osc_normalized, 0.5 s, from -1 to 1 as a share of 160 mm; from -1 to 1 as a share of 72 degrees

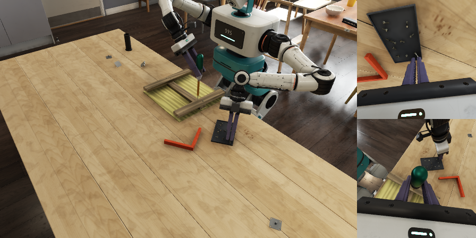R 417 99 208, -22 57 -79, 93 36 0, 32. L 471 371 33, 35 24 -90, -58 82 0, 6. Base. Camera 1138 889 839, -46 -61 -65, -80 60 -1

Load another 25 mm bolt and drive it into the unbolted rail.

[0.003, 0.010, -0.054, 0.000, 0.000, 0.000, 1.00, -0.012, -0.003, -0.077, 0.000, 0.000, 0.000, 0.88, 0.000, 0.000, 0.000]
